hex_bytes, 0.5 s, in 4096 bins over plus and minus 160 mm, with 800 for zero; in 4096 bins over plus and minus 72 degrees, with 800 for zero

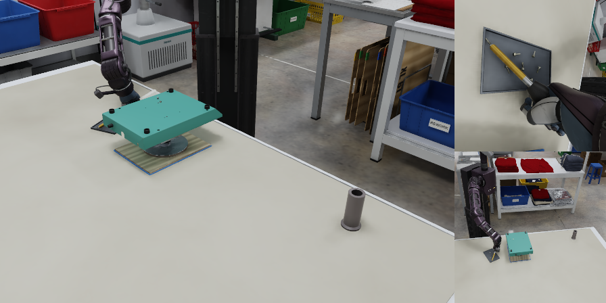R -293 687 1329, 46 81 -37, -16 49 86, 0, tips 29 54 86, 16 31 58, 5 29 58, -8 26 55, -18 25 53. Base. Camera 705, 0 51 86, 100 -1 0

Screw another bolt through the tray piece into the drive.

8AB7A77F083585888EFFF800800800800800800800800800800800800800800800800800800
